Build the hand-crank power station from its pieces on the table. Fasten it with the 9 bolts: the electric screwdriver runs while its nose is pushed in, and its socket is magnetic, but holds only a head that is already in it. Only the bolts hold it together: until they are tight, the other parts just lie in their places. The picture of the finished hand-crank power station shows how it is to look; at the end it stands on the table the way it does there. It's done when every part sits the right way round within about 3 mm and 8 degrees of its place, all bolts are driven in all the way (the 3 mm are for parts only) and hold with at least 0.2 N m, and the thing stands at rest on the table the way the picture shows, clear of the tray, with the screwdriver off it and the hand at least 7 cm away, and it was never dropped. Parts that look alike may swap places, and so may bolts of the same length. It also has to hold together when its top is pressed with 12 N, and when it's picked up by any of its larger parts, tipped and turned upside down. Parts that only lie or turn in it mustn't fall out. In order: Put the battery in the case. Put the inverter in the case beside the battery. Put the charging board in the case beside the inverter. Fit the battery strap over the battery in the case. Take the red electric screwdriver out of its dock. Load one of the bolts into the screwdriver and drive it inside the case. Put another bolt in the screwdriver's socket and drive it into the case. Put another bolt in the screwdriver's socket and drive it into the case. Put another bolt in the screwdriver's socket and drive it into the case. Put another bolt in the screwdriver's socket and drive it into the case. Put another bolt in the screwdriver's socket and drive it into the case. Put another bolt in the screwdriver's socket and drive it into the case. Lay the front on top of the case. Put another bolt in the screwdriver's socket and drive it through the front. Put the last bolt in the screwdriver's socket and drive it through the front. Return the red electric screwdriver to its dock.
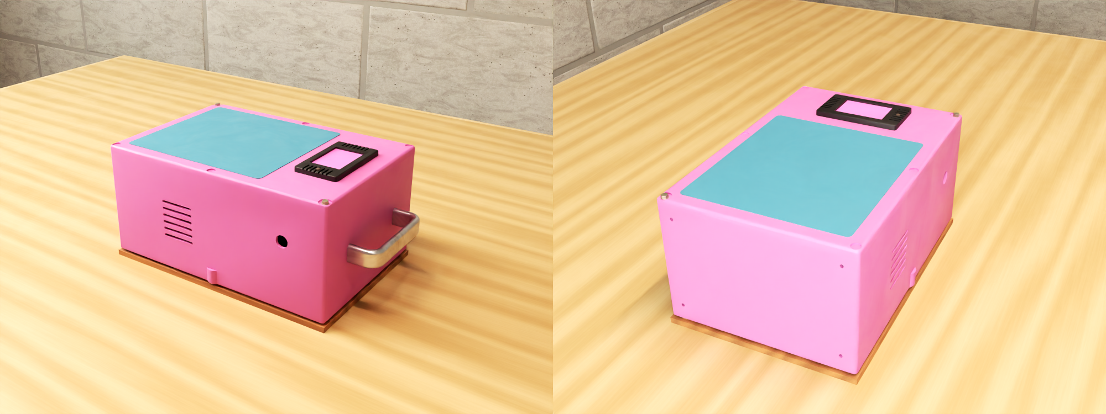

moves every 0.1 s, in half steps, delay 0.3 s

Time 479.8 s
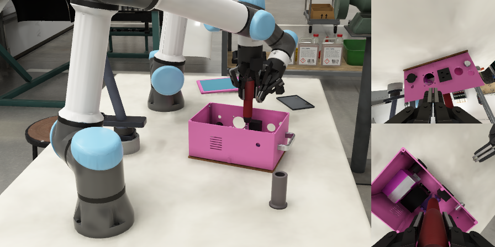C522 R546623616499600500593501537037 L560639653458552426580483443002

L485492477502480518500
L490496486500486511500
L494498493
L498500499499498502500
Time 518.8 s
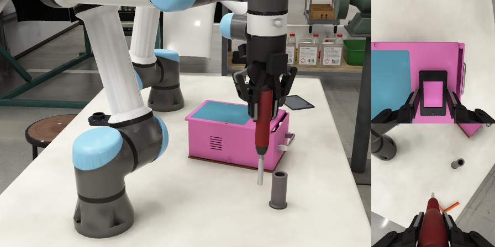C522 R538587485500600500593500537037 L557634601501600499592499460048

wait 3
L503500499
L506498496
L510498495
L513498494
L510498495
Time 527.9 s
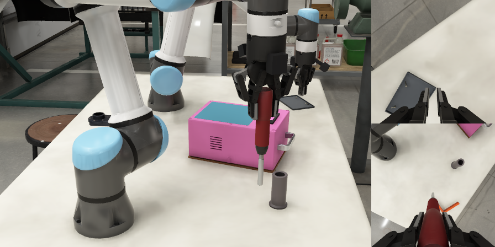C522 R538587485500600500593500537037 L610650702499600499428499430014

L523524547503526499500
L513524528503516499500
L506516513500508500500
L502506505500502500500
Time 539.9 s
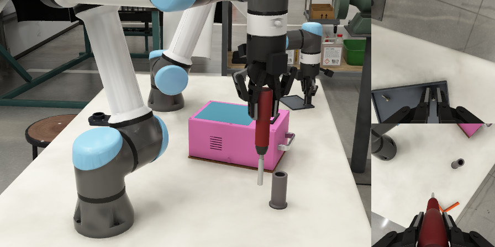C522 R538587485500600500593500537037 L617665715502600500516500401010

L500500500
L500502500500500500490
hold
hold
hold
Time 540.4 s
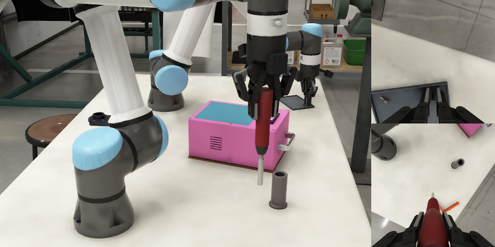C522 R538587485500600500593500537037 L617666715502600500516500401010

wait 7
L500500500
R505498515 L499488497499500502500
R515496535500502500500 L496466494497498503500
R526496557500504500500 L483456483493494508500
R533496576500506500500 L468460467487488517500
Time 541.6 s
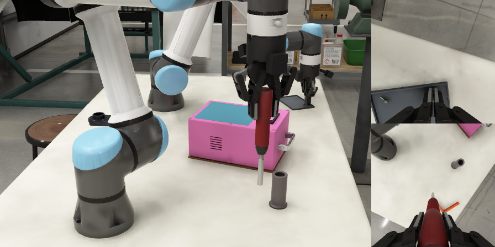C522 R538587485500600500593500537037 L617666715502600500516500401001

R537496590500508500500 L457472454483484523500
R537496595503508499500 L455480449480484525500
R537496595503506499500 L455486449479484527500
R535496596503506499500 L455486449479482527500
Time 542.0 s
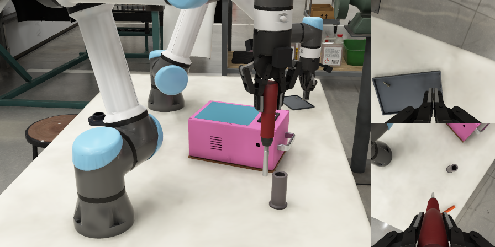C522 R544587499499600499594501533037 L612657709494600493523495403001

R530496597503508499500 L452486450479482527500
R529496600503508499500 L452484450479482527500
R525494599501506498500 L454486451479482527500
R523494598503506499500 L455486449480482525500
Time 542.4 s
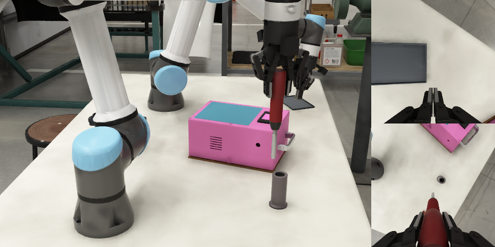C522 R552586521500600500596501528037 L602654698478595477537487408001

R523494600503508499500 L455484449480482525500
R519496599502508501500 L455484449479482527500
R516494602502506501500 L452484450478482526500
R513494603503506499500 L452484450478482526500
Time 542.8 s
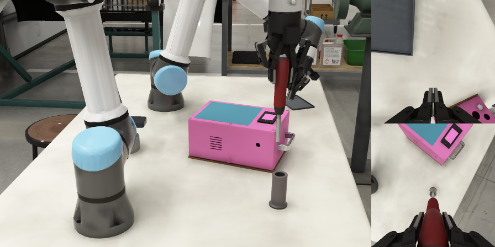C522 R557585543500600500597500523037 L592651687465585461551482416001

R510494604503506499500 L455484449479482527500
R509496602502506501500 L454486451480484525500
R505496600502506501500 L454486451480484525500
R503496601503506499500 L457484450480482525500
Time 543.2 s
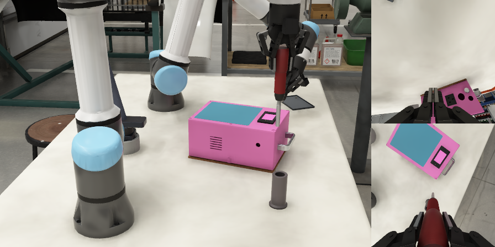C522 R560584566500600500598500518037 L582647676457571444566481427001

R500496603501506498500 L454484451478482526500
R498496602500506500500 L454486451478482526500
R495494600502506501500 L456486452480482525500
R492496602503506499500 L456486452480482525500
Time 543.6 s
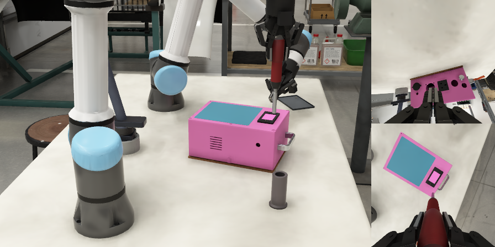C522 R561584588500600500599500513037 L572644665454554429577485438001

R490496603503506499500 L458484452480482525500
R488496600502506501500 L459486455480482525500
R487496600502506501500 L465488461484484520500
R482496600502506501500 L473490471487488517500
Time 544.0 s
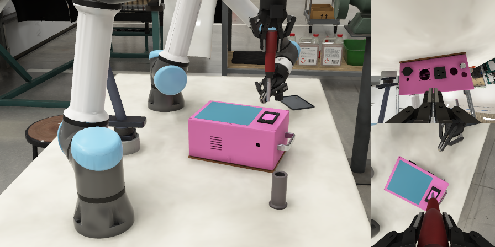C522 R559583611500600500600500508037 L562641654456534417587492451001

R482502589500506500500 L483494483492494510500
R487514576 L494498493
R490524556502504501500
R494526528
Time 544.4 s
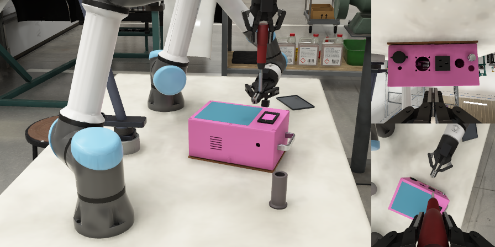C522 R556582633500600501600500504037 L555638646461519410592500461001

R499520508
hold
R501498498
R500496500
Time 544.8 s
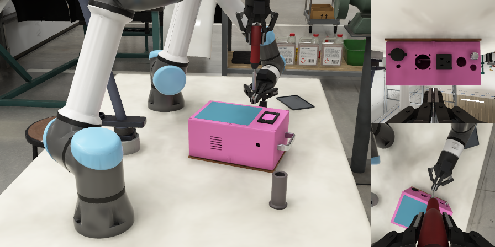C522 R554588643500600501600500501037 L555638646462518409592500461001

hold
hold
hold
hold
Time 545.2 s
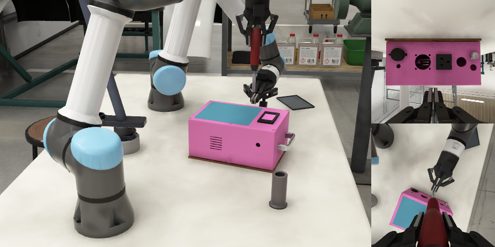C522 R554588643500600501600500501037 L555638646462518409592500461001

R500504500
R502514501
R502518501
R500514500500498500500
R500508500501482498500
R500502500501460498500
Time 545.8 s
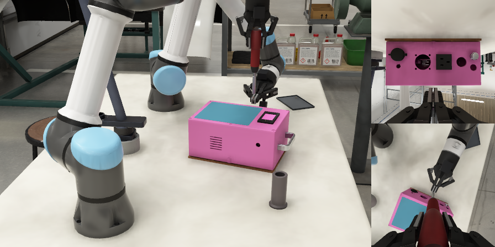C522 R554591643500600501600500501037 L555638646462518409592500461001

R500500500500450500500
R500500500500448500500
R499500502500436500500
R499498502500420500500
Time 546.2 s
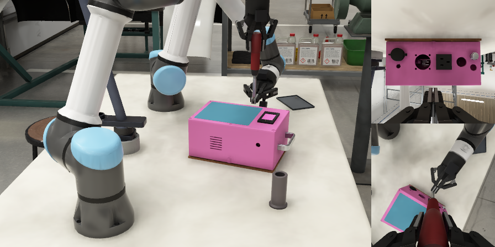C522 R554592643500600501597499526037 L555638646462518409592500461001

R500500500500412500500 L500498500
R500500500500408500500
R500500500498408499500
R499500502498408499500
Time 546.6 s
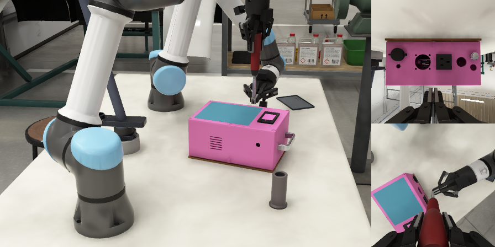C522 R554592644500600501567499574037 L555638646462518409592500461001

R499500502500416500500
R500500500500478500500
R501502498500550500500
R501502498500586500500
